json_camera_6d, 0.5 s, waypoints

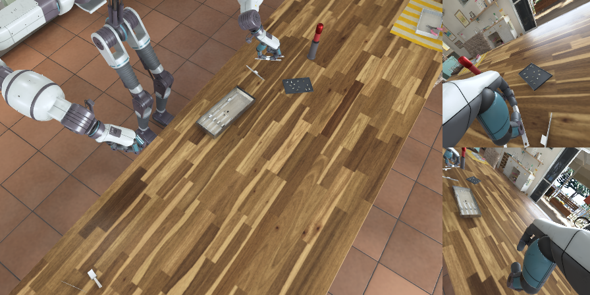R -353 11 1374, 0 52 86, 100 7 -4, 17, tips 25 32 133, 26 85 135, 9 55 93. L 246 -467 1886, -1 52 85, -100 -6 3, 5, tips 24 -39 134, 27 -73 135, 9 -56 79. Base. Camera 1469, 0 -51 -86
{"right": {"position": [-0.353, 0.011, 1.374], "rotation": [0.081, -0.854, 0.514, 0.997, 0.069, -0.043], "gripper": 0.017, "thumb": [0.025, 0.032, 0.133], "index": [0.026, 0.085, 0.135], "middle": [0.009, 0.055, 0.093]}, "left": {"position": [0.246, -0.467, 1.886], "rotation": [-0.061, 0.850, -0.523, -0.998, -0.055, 0.027], "gripper": 0.005, "thumb": [0.024, -0.039, 0.134], "index": [0.027, -0.073, 0.135], "middle": [0.009, -0.056, 0.079]}, "base": [0.000, 0.000, 0.000]}

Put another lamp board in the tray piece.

{"right": {"position": [-0.353, 0.011, 1.374], "rotation": [0.081, -0.854, 0.514, 0.997, 0.068, -0.044], "gripper": 0.017, "thumb": [0.025, 0.032, 0.133], "index": [0.026, 0.085, 0.135], "middle": [0.009, 0.054, 0.093]}, "left": {"position": [0.167, -0.344, 1.819], "rotation": [0.531, 0.729, -0.433, -0.847, 0.458, -0.269], "gripper": 0.000, "thumb": [0.025, -0.042, 0.133], "index": [0.028, -0.069, 0.133], "middle": [0.009, -0.055, 0.079]}, "base": [0.000, 0.000, 0.000]}
